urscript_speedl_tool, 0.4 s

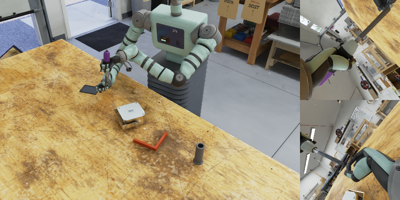R -248 877 1235, 54 -27 -80, -83 0 -56, 0, tips 15 33 90, 16 43 91, 6 36 59. L -238 719 1180, -26 9 -96, 96 9 -25, 0, tips 30 -55 86, 17 -30 59, 5 -29 59. Base. Camera 1026, 0 61 79, 100 0 0

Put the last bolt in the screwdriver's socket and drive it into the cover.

speedl(in_tool([0.000, 0.000, 0.000, 0.00, 0.00, 0.00]), a=5) # right
rq_move(255) # right
set_thumb([0.000, 0.000, 0.000]) # right
set_index([0.000, 0.000, 0.000]) # right
set_middle([0.000, 0.000, 0.000]) # right
speedl(in_tool([0.009, -0.002, 0.004, 0.00, 0.00, 0.00]), a=5) # left
rq_move(255) # left
set_thumb([0.000, 0.000, 0.000]) # left
set_index([0.000, 0.000, -0.002]) # left
set_middle([0.000, 0.000, 0.000]) # left
set_base([0.000, 0.000, 0.000])
